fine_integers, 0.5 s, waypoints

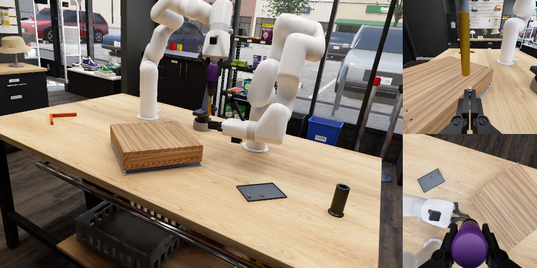R 307 195 365, 40 15 -90, 33 -95 -1, 36. L 304 224 150, 8 -99 -8, -100 -8 0, 2. Camera 1324 738 522, -82 -46 -34, -51 85 9
30652,19541,36516,-29412,-4866,-6639,3611,30362,22369,14958,13295,-12283,12330,184

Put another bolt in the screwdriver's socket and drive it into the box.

30143,19723,36311,-29407,-4885,-6618,88,30363,22365,14964,13298,-12283,12331,0
